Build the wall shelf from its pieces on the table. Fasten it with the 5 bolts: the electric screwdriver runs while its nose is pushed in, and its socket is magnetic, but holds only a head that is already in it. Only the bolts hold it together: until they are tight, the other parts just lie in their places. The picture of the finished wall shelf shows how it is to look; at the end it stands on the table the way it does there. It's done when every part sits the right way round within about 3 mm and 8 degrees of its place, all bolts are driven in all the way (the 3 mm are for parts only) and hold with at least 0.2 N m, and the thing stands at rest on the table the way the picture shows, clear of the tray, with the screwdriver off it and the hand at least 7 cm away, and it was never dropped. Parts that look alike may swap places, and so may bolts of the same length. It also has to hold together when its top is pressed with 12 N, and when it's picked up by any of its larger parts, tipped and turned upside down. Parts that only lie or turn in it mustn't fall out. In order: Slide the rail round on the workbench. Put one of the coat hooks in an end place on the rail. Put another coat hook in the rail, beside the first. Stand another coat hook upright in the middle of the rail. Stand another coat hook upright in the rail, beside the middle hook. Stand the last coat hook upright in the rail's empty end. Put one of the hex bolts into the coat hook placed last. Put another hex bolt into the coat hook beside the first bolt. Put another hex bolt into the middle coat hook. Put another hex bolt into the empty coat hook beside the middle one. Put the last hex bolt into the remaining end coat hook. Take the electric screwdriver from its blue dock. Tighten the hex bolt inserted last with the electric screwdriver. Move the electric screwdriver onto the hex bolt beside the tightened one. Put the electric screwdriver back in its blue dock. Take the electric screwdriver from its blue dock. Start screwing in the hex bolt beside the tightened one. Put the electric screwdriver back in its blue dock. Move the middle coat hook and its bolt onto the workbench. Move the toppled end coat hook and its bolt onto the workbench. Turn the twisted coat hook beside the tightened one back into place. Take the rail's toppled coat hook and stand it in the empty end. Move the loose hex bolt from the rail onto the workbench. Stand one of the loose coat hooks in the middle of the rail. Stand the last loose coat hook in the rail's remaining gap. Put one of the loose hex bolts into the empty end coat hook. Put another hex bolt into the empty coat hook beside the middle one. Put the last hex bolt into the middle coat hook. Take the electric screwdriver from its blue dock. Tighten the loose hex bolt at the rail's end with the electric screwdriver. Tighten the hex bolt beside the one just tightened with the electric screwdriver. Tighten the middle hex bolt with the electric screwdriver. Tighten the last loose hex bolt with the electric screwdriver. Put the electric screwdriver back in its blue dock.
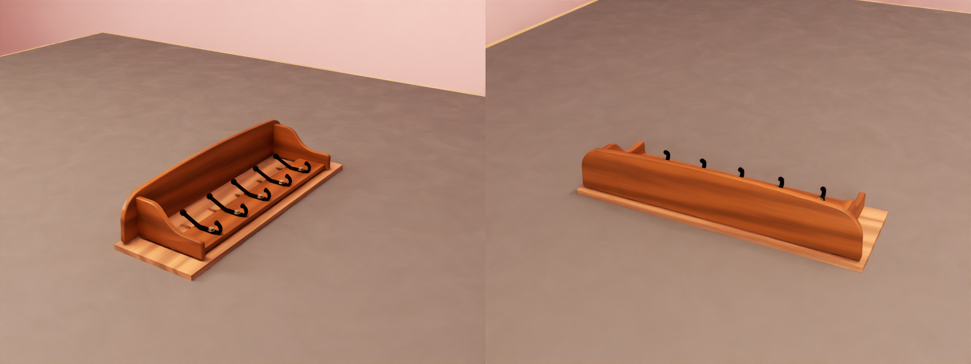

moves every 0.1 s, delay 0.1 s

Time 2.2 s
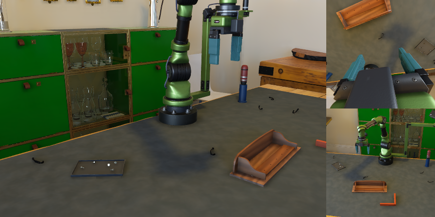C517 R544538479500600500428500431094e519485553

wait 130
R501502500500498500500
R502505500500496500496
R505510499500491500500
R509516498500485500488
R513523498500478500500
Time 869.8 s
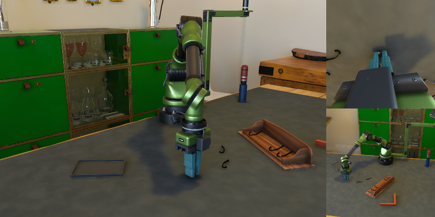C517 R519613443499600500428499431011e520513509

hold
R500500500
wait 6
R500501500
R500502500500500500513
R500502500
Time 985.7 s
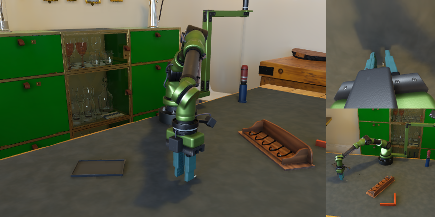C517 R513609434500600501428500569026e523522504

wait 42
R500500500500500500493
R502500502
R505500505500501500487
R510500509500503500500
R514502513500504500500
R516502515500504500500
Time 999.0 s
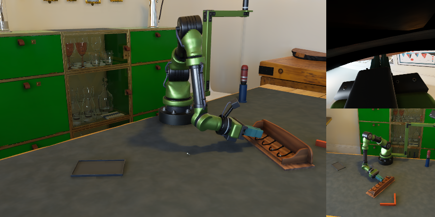C517 R584604504593528523476500597007e519513509

hold
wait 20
R500500500501500500500
R500500500502500501500
R500501500503500501500
R500502500
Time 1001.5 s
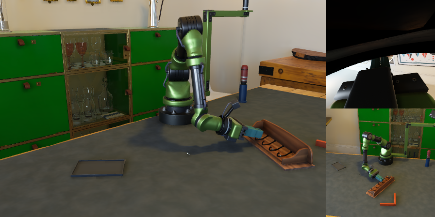C517 R584605504593529523476498597007e520513509

R500502500500500500500
R500502500499500500500
R500502500498500500500
hold
hold
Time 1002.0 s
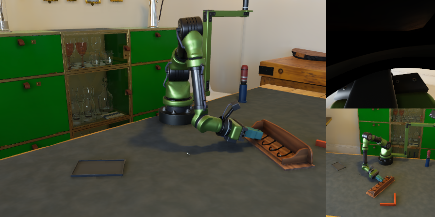C517 R584606504593529523476498597007e520514509

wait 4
Re506499501
hold
hold
hold
R500500500499500500500
R500501500498500501500
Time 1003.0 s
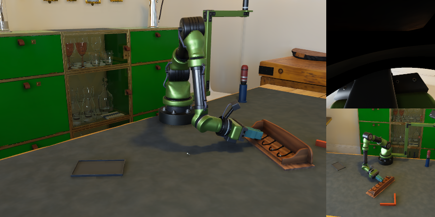C517 R584606504593529523476499597007e521514509

hold
R500501500
R500502500
hold
hold
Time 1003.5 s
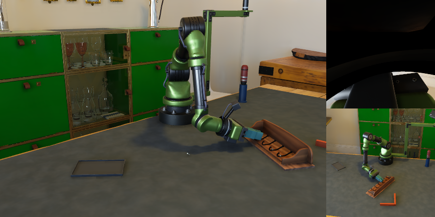C517 R584606504593530523476500597007e522514509

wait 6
R500501500500500500517
hold
hold
hold
hold
hold
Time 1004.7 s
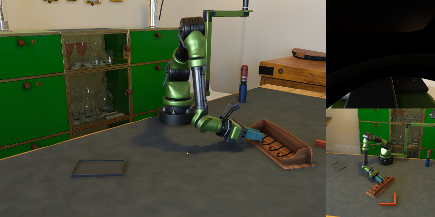C517 R584607504593530523476500597023e521514509

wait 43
R500499500
R500497500
R500495500
R500492501499499500500
R498489502498498500500
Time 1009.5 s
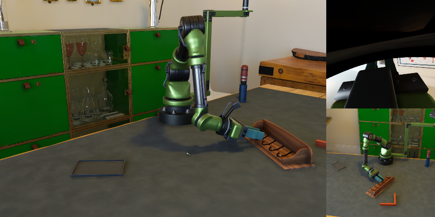C517 R584605504593530523476500597024e521513510

R496488503495495501500
R493489503491492503500
R489491504487487504500
R484494505483483505500
R479499504478479506500
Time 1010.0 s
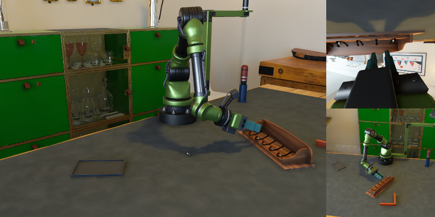C517 R579599506587539532460515591024e521506516

R475503503475475507500
R471505499474474508500
R468506495474473508504
R467506490475472508500
R466505486475471508500
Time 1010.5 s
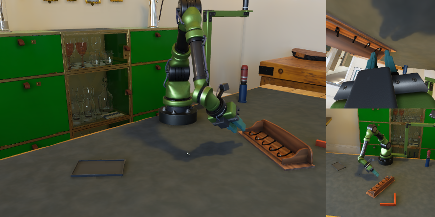C517 R564601505561568542422542546024e520499524

R465505480476471508500
R465506476477471509500
R465506473477471509500
R465505470478471509500
R466505467480472510503
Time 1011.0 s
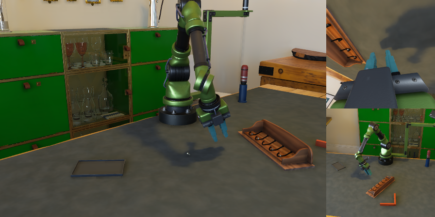C517 R544604492527592529409534477028e520495528

R469506467481473510500
R473506470483476509500
R478506474487479508500
R484506480490484506503
R488505486493490504496
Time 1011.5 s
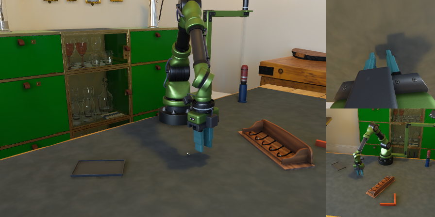C517 R530607475503600506428506431031e520496528

R493504492496495503500
R497503496498497501500
R499502499499499500505
hold
hold
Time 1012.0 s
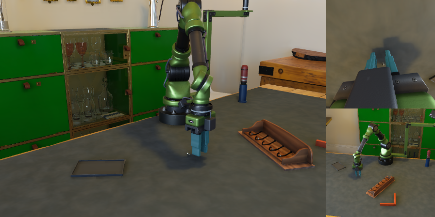C517 R527609472500600500433500426026e520497527

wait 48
R499500500500500500493
R496500503
R493500507500500500487
R489501511500501500500
R485502513
R484503515
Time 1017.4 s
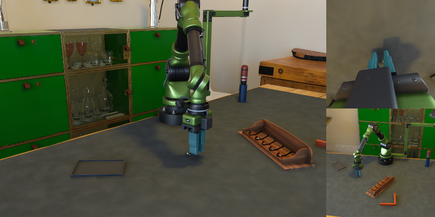C517 R524609475500600500433500426013e519495528

R484504515500501500500
R488504512
R492504507
R496505503
R499506501
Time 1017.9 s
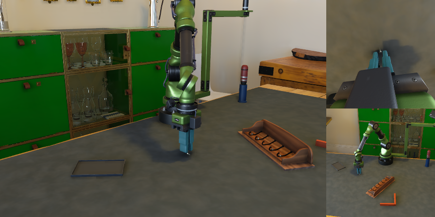C517 R516611481500600500432500427013e515493531

R500505500
R500504500
hold
R500501500
R500501500
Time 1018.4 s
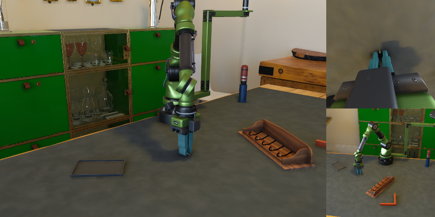C517 R516614482500600500432500427013e515494529

hold
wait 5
R500500500500500500493
hold
hold
hold
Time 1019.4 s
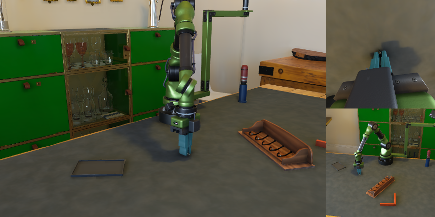C517 R516614482500600500432500427006e515495529

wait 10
R500498500
R501496500
R502493501501502500500
R505490503502504499500
R510488506504508497500
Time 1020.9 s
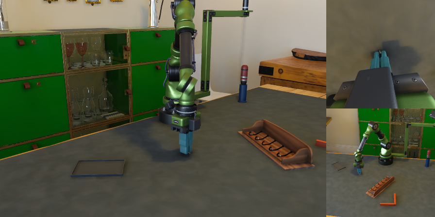C517 R516612482500600501431500428007e516494530

R516488509507513495500
R523489514511518493500
R529490517514523492500
R534493518516527491500
R539495519518530490500
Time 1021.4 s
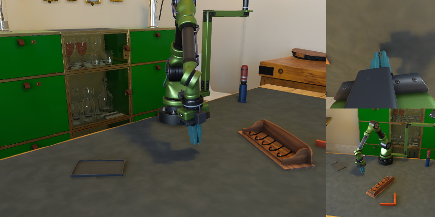C517 R527606488512598515414518452007e516492533

R542495518520531489500
R543496516521530490500
R543496512522529490500
R543495510523529490500
R541495506524529491500
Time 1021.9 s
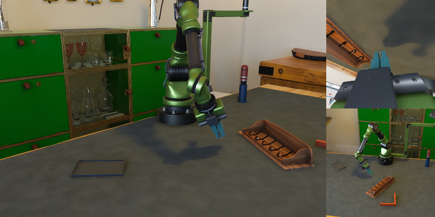C517 R550603498544583535410541517007e518496527

R541496503525527491500
R540496499525526490500
R537495495525526490500
R533496490525525490500
R530499488524523490500
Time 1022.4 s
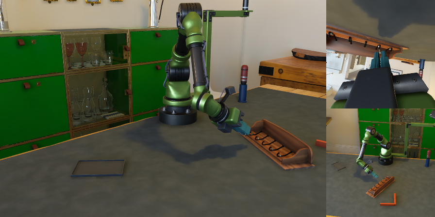C517 R572600499576554537442529576007e520503518

R525501489521519492500
R519503490516515493500
R513504493511511495500
R508505495508507497500
R504505497
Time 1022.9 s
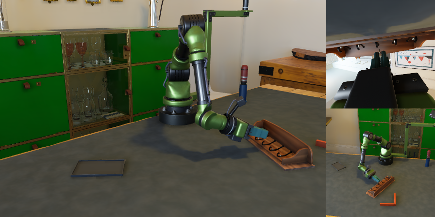C517 R585601494592531524474503596007e521512510

R501504499501501499500
R500502500
hold
hold
hold
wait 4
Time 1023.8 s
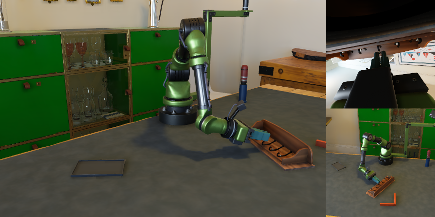C517 R586603493593528522477500597007e522515509

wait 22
R501501499
R501503499
R501504500
R501504500
R500503500
R500502500
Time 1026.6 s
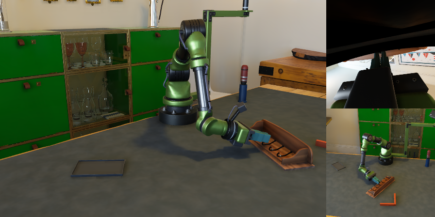C517 R587604493593528523477500597007e522516508

hold
hold
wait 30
R500500500502500500500
R500501500503500501500
R500502500502500501500
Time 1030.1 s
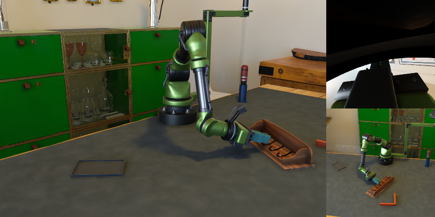C517 R587605493593528523477499597007e522517507

R500502500501500500500
R499502500500500499500
R499502500499500499500
R499501500499500499500
hold
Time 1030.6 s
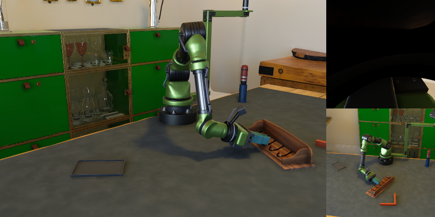C517 R586606493593527523477497597007e522518507

hold
hold
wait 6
R501500500500500501500
R501500500500500502500
R500501500
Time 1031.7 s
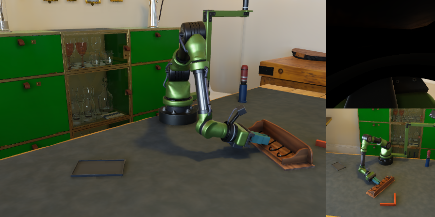C517 R587606493593528523477498597007e522518507

R500502500
hold
R500501500
hold
hold
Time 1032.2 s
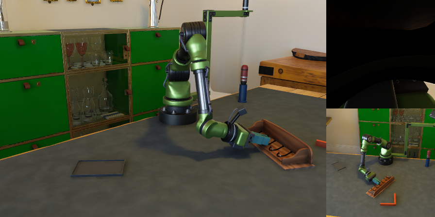C517 R586606493593529523477497597007e522518507

hold
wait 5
R500501500499500500517
hold
hold
hold
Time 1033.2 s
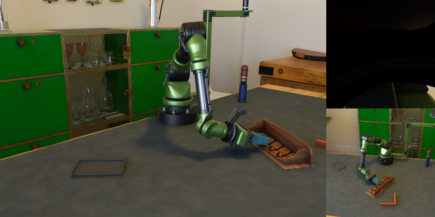C517 R586606493593528523477498597007e522518507

hold
hold
hold
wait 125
R500499500
R500497500
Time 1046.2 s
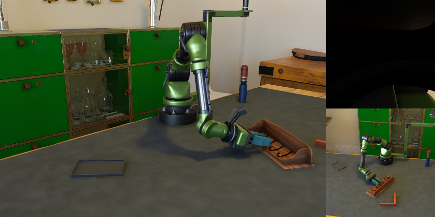C517 R586607493593529523477498597024e522518507

R500494500
R500491500
R500486501500499501500
R500481505500497503500
R500477510499494505500
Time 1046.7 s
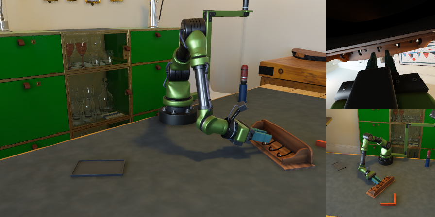C517 R586602493593529523476498597024e522514509

R501474516498491507500
R500472522497487510500
R498472527495482513500
R496473530492479516504
R494474529489477519500
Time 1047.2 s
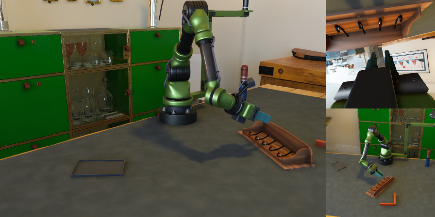C517 R586589501582543537460498592024e525499525

R492476525487476520500
R492478518484476519500
R493480510480475518505
R496483502476475516500
R501484496474476512504
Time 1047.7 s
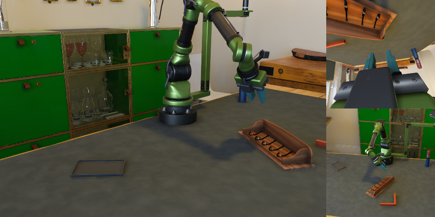C517 R582575515536581547422499563032e527488545

R509485490473477509500
R517486486472477505504
R526487486472477501500
R533488488473478497504
R538490492475478494500
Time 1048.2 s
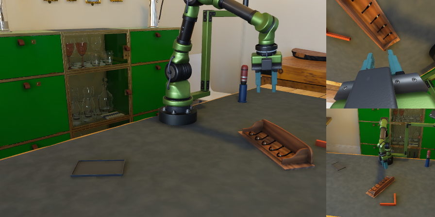C517 R589567509511599507403510520040e527485555

R542491497478478492503
R545491504481479490500
R545492510483480489503
R543494516485480489500
R541495521488481489500
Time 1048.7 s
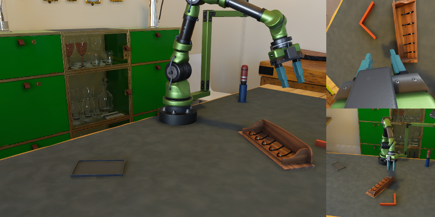C517 R612561510531592475407524473050e529485559

R539496527490481489500
R536496531492481489505
R533495534493481490500
R530495537494481491500
R526495539495481492500
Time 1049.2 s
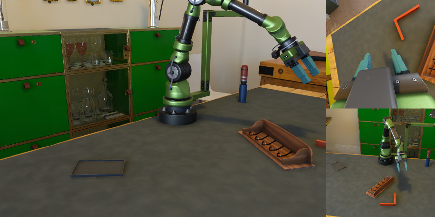C517 R633558525559577476430533436055e530485561

R522494541496482492505
R518493543497482493500
R514492544497482494500
R511492545497482494500
R509492547498481495504
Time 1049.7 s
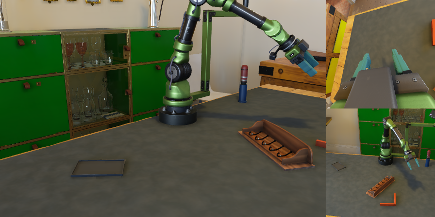C517 R644554549574567494462535414060e531485560

R506493548498481496500
R503493548498481497500
R499495548498481498500
R496495548498482498504
R492496547498481498500
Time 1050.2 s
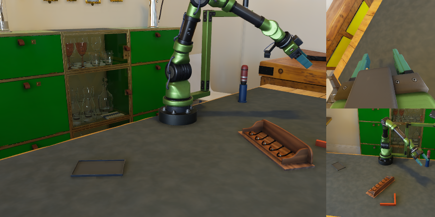C517 R646551575577561519497532405064e531486555

R488497546497481499500
R485498545496481500500e504504488
R481499545496481501500
R478500543496481502500
R474501541495480503500
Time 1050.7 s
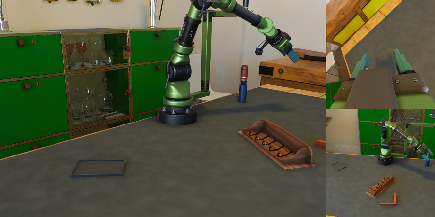C517 R639549601567562541532526409068e532488550

R471503539494480503500
R468504536492480503500
R466506533491480504500
R464508529489480504500
R462512523487480504500
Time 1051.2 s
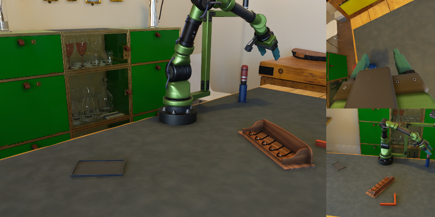C517 R622551622544572553563517424068e534488550

R461516517486481504500
R464519514485482504500
R469521512485484503500
R475522511487487502500
R483524512490490502500
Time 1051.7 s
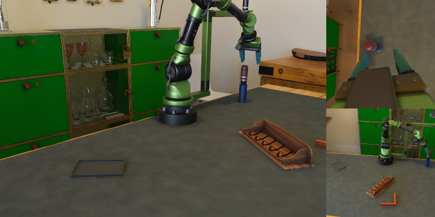C517 R601560631522588543585504448068e534487556

R492525515493494501500
R498524517496496501500
R504520518498498500500
R507518517
R506515514
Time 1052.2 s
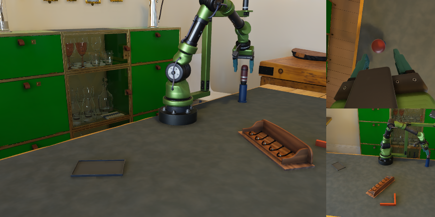C517 R597573640516593534591500458068e544490564

R504511510
R503507506
R502504504
hold
hold
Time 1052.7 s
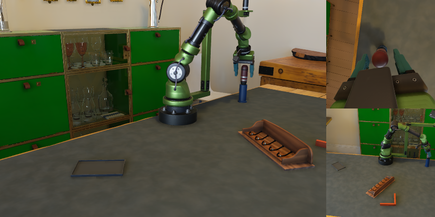C517 R599579645516593534591500458068e551492567

hold
R500500500
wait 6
R501501502500500500491
R503504505
R503507506500500500484
R502507505
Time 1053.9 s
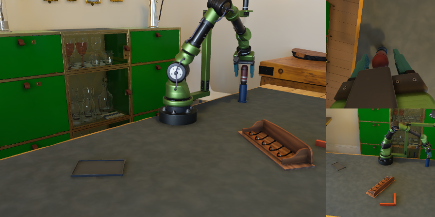C517 R600580646516593534591499458061e552493568

R502505504500500500460
R502502501500500500460
R500500500500500500462
R500500500
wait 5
Re497498503
hold
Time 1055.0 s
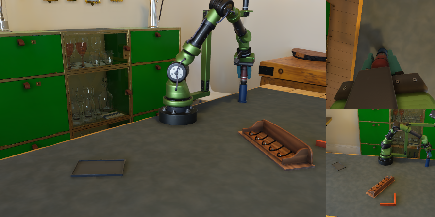C517 R601582648516593534591500458038e554494569

hold
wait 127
R500499500
R500496500
R500490500
R500484500
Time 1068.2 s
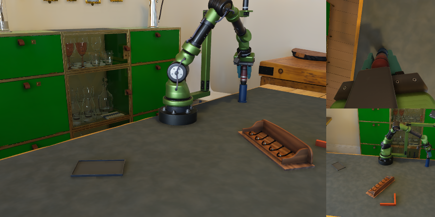C517 R601581648516593533591500458038e553494570

R500477500
R500471500
R501467500
R501466500
R504468496500503501500
